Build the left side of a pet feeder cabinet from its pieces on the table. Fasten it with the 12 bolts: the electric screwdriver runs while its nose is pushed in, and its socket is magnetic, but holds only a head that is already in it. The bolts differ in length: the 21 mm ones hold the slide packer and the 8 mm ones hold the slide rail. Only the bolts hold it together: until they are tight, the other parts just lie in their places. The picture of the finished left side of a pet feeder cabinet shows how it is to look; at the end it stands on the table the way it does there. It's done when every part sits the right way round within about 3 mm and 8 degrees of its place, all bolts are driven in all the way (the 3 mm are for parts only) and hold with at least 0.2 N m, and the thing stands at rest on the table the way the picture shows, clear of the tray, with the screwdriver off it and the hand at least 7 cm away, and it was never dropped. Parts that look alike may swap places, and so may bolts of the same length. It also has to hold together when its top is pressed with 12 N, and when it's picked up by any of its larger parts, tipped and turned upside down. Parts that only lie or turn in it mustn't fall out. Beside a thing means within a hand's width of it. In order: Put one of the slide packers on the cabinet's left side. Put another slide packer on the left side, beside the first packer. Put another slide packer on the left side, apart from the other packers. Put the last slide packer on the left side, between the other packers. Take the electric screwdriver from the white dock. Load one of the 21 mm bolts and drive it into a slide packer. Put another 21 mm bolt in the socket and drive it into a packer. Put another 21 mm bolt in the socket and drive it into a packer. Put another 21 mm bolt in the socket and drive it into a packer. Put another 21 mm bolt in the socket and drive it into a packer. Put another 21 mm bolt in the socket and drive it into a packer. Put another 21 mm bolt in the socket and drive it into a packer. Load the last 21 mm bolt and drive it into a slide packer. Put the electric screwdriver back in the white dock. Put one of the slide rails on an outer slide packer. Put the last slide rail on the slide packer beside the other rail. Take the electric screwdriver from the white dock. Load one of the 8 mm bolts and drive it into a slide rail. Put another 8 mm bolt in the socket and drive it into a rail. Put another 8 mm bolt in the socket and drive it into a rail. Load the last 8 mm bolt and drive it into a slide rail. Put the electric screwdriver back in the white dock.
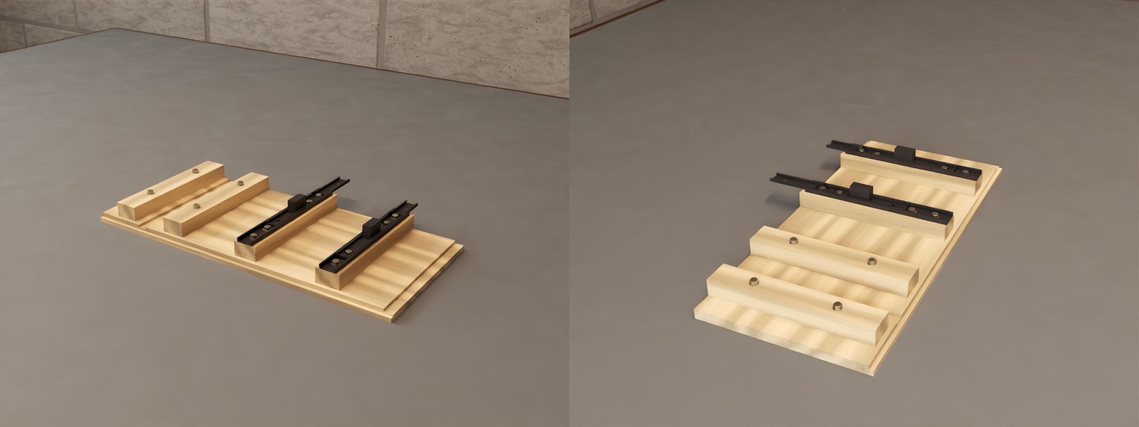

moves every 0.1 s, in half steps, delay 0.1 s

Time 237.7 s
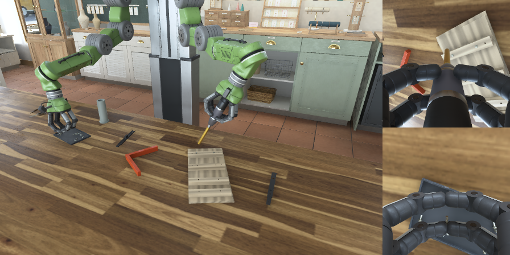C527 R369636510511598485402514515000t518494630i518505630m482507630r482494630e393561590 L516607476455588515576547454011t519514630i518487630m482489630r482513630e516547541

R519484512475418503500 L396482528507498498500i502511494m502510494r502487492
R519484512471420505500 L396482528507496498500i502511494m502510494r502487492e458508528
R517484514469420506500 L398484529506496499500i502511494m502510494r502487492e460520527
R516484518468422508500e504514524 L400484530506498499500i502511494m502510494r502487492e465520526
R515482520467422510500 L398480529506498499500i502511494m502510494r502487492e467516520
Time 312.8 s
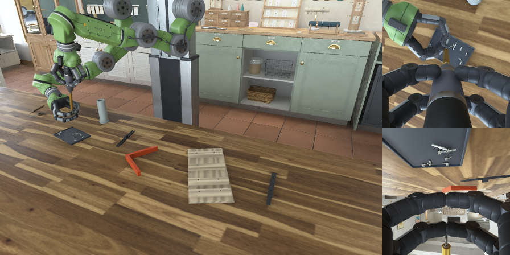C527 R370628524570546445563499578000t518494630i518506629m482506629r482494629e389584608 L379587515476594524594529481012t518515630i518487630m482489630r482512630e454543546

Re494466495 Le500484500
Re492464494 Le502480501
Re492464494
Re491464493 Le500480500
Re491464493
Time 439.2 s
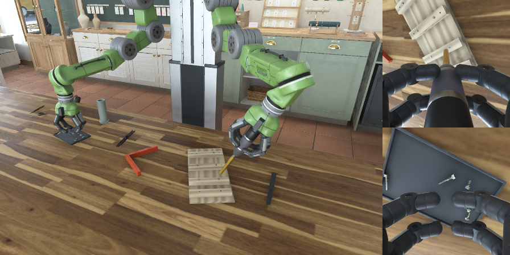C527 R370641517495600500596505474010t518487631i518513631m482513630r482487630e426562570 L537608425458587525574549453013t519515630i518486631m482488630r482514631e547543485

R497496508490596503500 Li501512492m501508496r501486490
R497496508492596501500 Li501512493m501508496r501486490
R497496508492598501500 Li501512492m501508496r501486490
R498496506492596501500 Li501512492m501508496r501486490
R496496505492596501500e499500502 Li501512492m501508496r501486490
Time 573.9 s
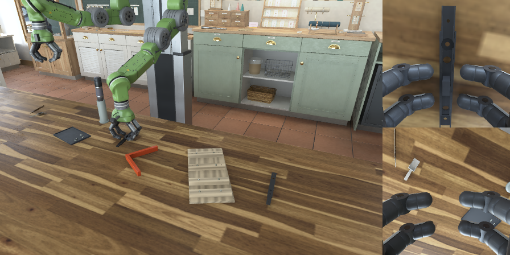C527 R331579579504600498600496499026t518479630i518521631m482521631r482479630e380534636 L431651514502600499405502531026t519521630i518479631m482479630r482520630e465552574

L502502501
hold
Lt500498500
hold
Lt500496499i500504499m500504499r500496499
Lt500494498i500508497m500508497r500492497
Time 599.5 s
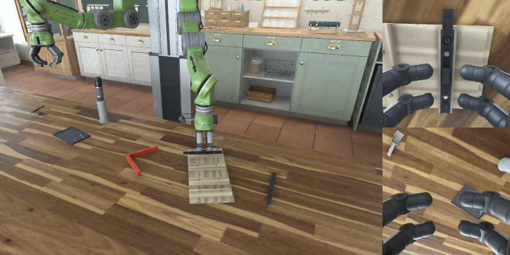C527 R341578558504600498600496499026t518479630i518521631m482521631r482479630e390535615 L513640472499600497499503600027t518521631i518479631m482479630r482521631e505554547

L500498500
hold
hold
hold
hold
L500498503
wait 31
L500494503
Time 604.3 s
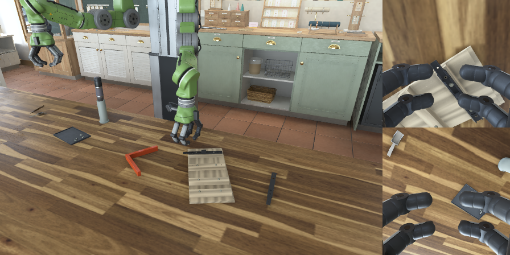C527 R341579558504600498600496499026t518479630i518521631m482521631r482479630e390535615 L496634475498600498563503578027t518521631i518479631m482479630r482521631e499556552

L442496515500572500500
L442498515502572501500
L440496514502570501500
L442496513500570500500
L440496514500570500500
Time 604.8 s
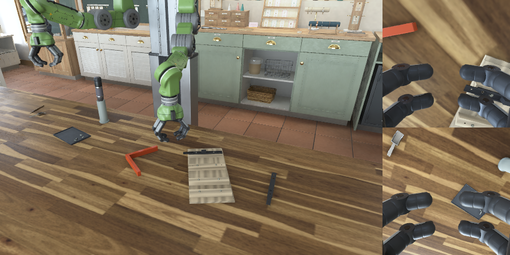C527 R341579558504600498600496499026t518479630i518521631m482521631r482479630e390535615 L480633479497600500597503524027t518521631i518479631m482479630r482521631e494557555

L443496514500568500500
L444494512500566500500
L453494511500558503500
L465496508500542503500
L481498505500526500500
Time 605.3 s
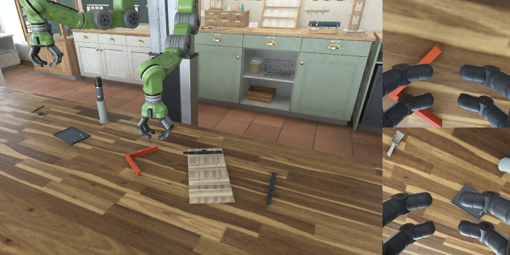C527 R341579558504600498600496499026t518479630i518521631m482521631r482479630e390535615 L465632483497600502594503466027t518521631i518479631m482479630r482521631e488558556

hold
hold
L500500503
hold
hold
B501504500
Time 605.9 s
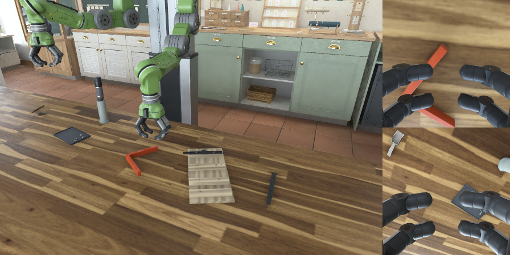C527 R341579558504600498600496499026t518479630i518521631m482521631r482479630e390535615 L464632483498600502592502461027t518521631i518479631m482479630r482521631e488558556

B502512500
B503521500
B503528500
B504536500
B505543500
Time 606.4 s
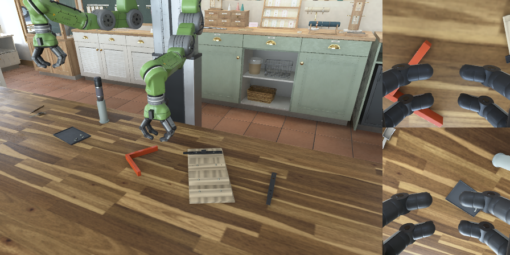C527 R348579553504600497600496499026t518479630i518521631m482521631r482479630e396535611 L472632478498600502592502461027t518521631i518479631m482479630r482521631e494558552

B507549500
B507554500
B508559500
B508563500
B509566500
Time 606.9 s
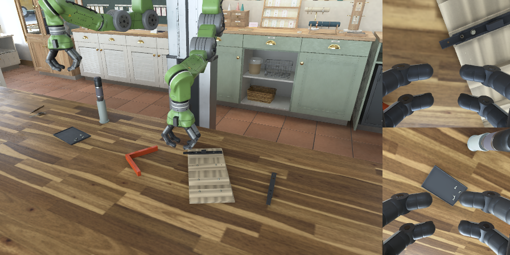C527 R374579536504600497600496499026t518479630i518521631m482521631r482479630e423535593 L497632461498600502592502461027t518521631i518479631m482479630r482521631e521558534

B508568500
B509569500
B509569500
B509568500
B508566500
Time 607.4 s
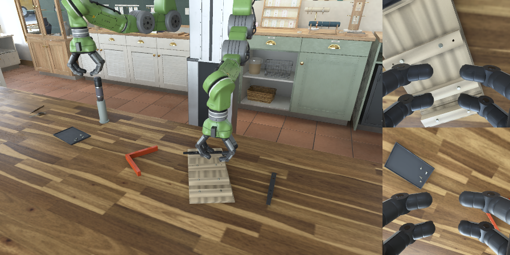C527 R405578516504600498600496499026t518479630i518521631m482521631r482479630e453535573 L528632441498600502592503461027t518521631i518479631m482479630r482521631e551558515

L500498503 B508563500
B508558500
B507553501
B506547501
B505541500
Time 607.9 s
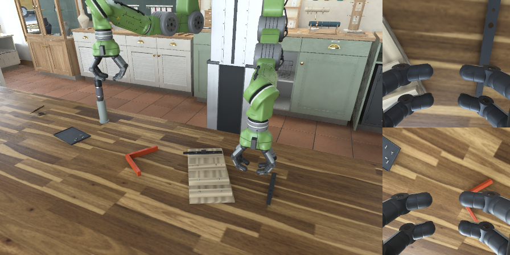C527 R428578501503600498600497499026t518479630i518521631m482521631r482479630e474535560 L551632426498600502592503461027t518521631i518479631m482479630r482521631e571558502

B504534500
B503526500
B502518500
B502510500
hold
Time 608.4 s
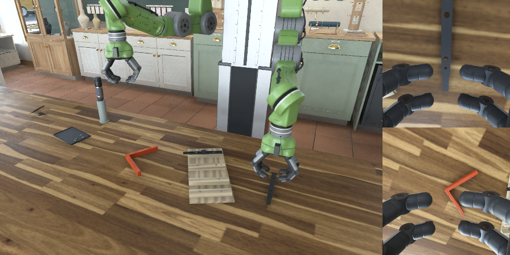C527 R440578493503600498600497499026t518479630i518521631m482521631r482479630e488535551 L563632419498600502592503461027t518521631i518479631m482479630r482521631e585558493

hold
hold
hold
hold
hold
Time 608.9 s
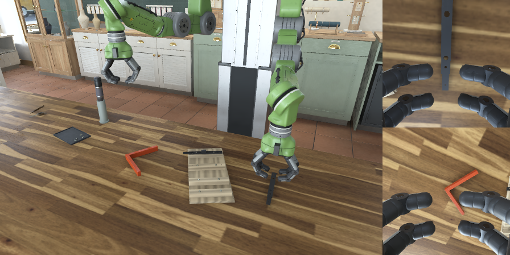C527 R439579493504600498600496499026t518479630i518521631m482521631r482479630e488535550 L563632419498600502592502461027t518521631i518479631m482479630r482521631e586558492

hold
hold
hold
hold
hold
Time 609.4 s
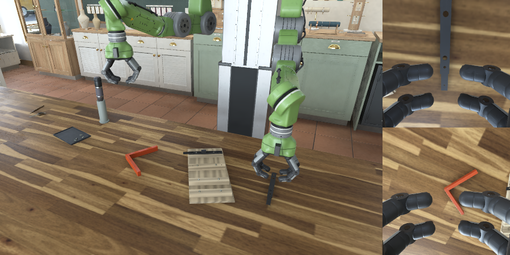C527 R440579493504600498600496499026t518479630i518521631m482521631r482479630e488535550 L563632418498600502592503461027t518521631i518479631m482479630r482521631e586558492

L500510503
L499524502
L498532503
L498532503
L498522503
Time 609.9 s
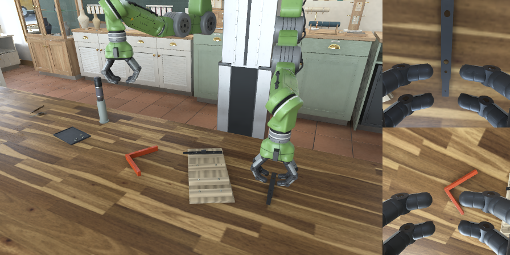C527 R440579493504600498600496499026t518479630i518521631m482521631r482479630e488535550 L562638419498600502592503461027t518521631i518479631m482479630r482521631e585559491

hold
L500500503
hold
hold
hold
hold
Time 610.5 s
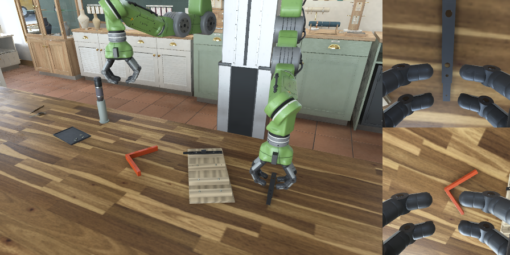C527 R440579493504600498600496499026t518479630i518521631m482521631r482479630e488535550 L562640419498600502592503461027t518521631i518479631m482479630r482521631e585560491

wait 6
L502500501
L502510501
L502522501
L502534501
L503540500
L502536501
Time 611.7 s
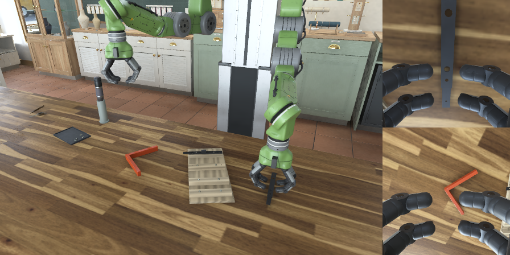C527 R440579493504600498600496499026t518479630i518521631m482521631r482479630e488535550 L562645419498600502592503461027t518521631i518479631m482479630r482521631e585561490

L502526501
L499516502
L500510503
hold
L502500501
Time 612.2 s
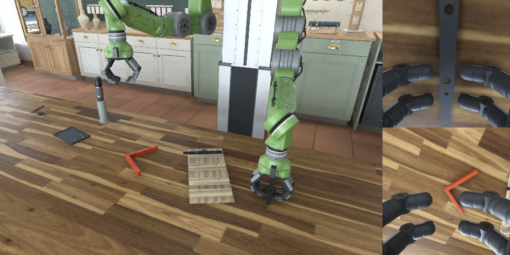C527 R440579493504600498600496499026t518479630i518521631m482521631r482479630e488535550 L562651419498600502592503461027t518521631i518479631m482479630r482521631e585562489

hold
Lt500498500i500503500m500503500r500497500
Lt500499499i500502499m500501499r500498499
Lt500497498i500505498m500505498r500495498
Lt500495497i500508496m500508496r500492496
Lt500494497i500509496m500510496r500490496
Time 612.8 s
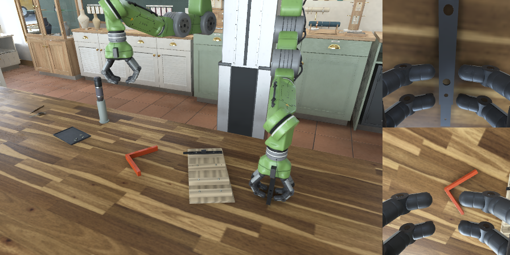C527 R440579493504600498600496499026t518479630i518521631m482521631r482479630e488535550 L562651418498600502592503461022t518519630i518481630m482481629r482519630e585562489

Lt500495498i500508497
Lt500496499m500506498r500494498
Li500505499r500494498
hold
hold
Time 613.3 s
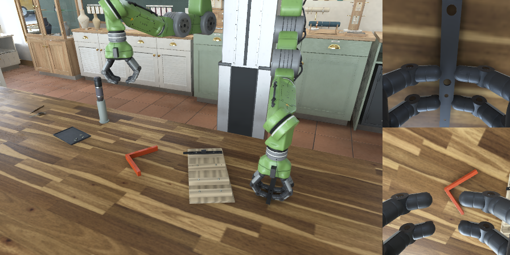C527 R440579493504600498600496499026t518479630i518521631m482521631r482479630e488535550 L562651419498600502592503461012t518515628i518487628m482487628r482514628e585562489

hold
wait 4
L502496501
L502490501
L502484501
L500476503
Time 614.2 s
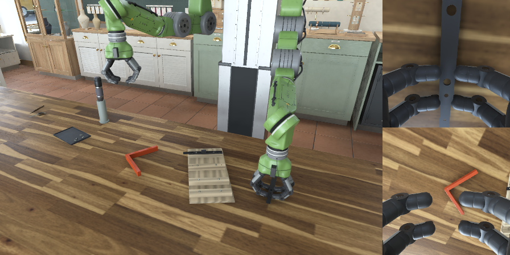C527 R440579493504600498600496499026t518479630i518521631m482521631r482479630e488535550 L562650418498600502592502461012t518515629i518487628m482486628r482513628e585561489

L500466503
L499466502
L502472501i500505497
L502482501
hold
